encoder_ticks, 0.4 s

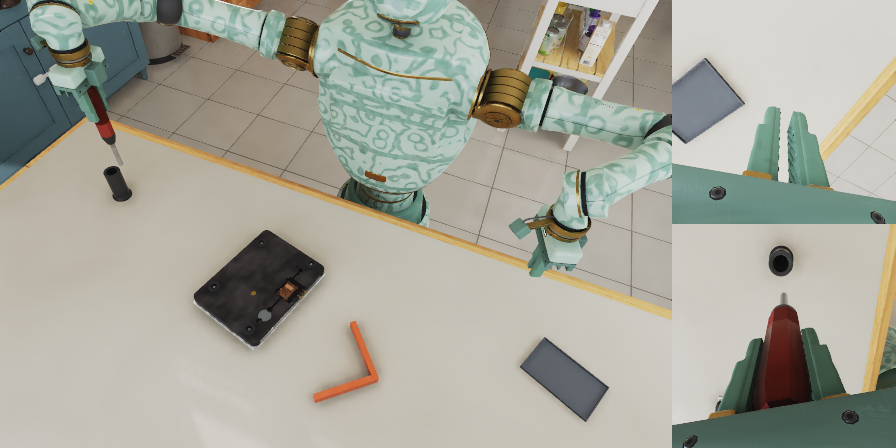R joints 150 74 -118 80 -134 139 31, 469 -545 1041, -1 0 -100, -98 -18 1, 30. L joints 168 82 -145 123 -117 114 -73, 403 399 944, 0 0 -100, -95 -31 0, 9. Torso joints 210. Base. Camera 1020 207 1671, -59 -21 -78, -39 92 4
3756,2890,703,2957,520,3627,2400,30,3963,2985,395,3442,712,3348,1221,9,210,0,0,2048

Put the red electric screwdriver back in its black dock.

3760,2889,703,2962,517,3632,2402,20,3967,2991,393,3440,706,3354,1213,9,210,-1,-42,2048
